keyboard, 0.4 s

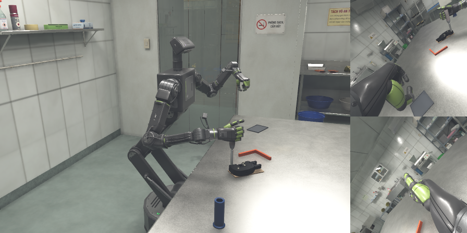R 328 511 1435, 78 -3 62, 62 -6 -78, 0, tips 65 95 80, 22 49 75, 5 48 74, -12 47 74, -29 47 73. L 473 462 2041, 10 98 -18, -47 21 85, 4, tips 18 -33 106, 18 -61 108, 6 -43 74, -10 -40 66, -21 -39 59. Base. Camera 749, -1 30 95, 100 2 0

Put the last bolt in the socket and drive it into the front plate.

R> d1 f4 w1
